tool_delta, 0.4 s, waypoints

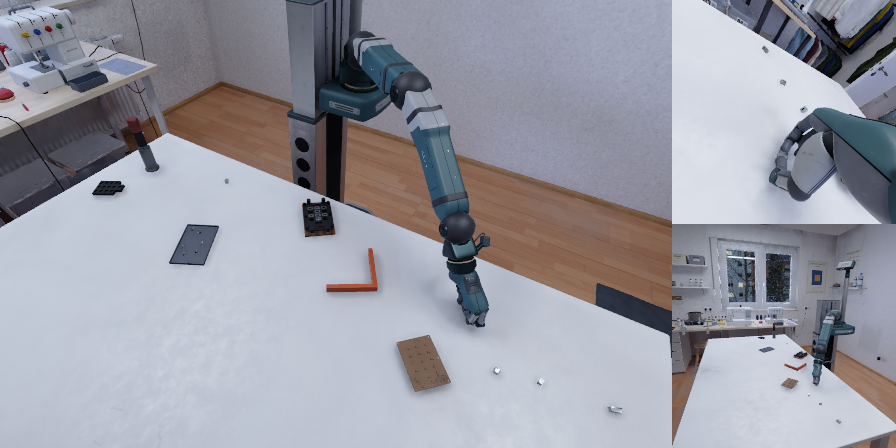R 337 780 458, 5 100 0, 24 -1 -97, 1, tips 18 34 107, 19 56 108, 7 44 67. Base. Camera 780, 1 71 70, 100 -2 0

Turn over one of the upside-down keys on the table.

R500500500499480472499t500502499i501497498m500500500 B500500500
